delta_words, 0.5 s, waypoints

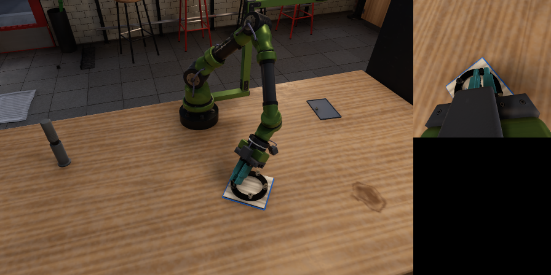R 82 730 646, -49 78 -39, -63 0 78, 11. Camera 782, -1 65 76, 100 2 0

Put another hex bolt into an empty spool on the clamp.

R down 7 tipaway 0 close 4
